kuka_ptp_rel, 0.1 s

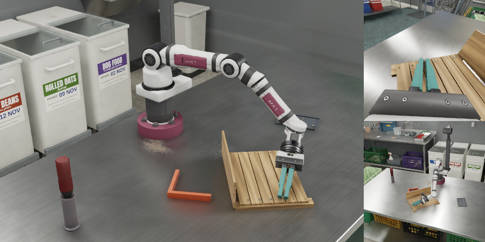R joints -11 81 53 -101 74 -74, 606 -105 31, 37 -82 -43, -91 -42 2, 6. Camera 1293 -1259 952, -61 65 -45, 74 67 -3

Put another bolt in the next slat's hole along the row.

GRIP(20.1)
